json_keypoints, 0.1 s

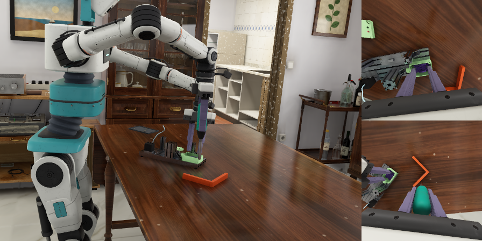R 520 -198 981, 1 0 -100, 0 -100 0, 37. L 527 -2 835, -9 -15 -98, 85 -53 0, 39. Base. Camera 319 -1539 1292, 9 97 -21, 99 -8 7
{"right": {"points": [518.2, -198.2, 1101.4, 519.7, -169.6, 981.4, 519.7, -226.3, 981.3]}, "left": {"points": [537.8, 15.7, 953.4, 552.2, -17.6, 835.3, 502.4, 13.3, 835.0]}, "base": [0.0, 0.0, 0.000]}

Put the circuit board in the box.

{"right": {"points": [517.6, -198.0, 1102.7, 519.2, -187.6, 982.7, 519.2, -208.0, 982.7]}, "left": {"points": [539.2, 16.7, 972.3, 553.3, -16.6, 854.2, 503.5, 14.3, 854.1]}, "base": [-0.1, 0.1, 0.000]}
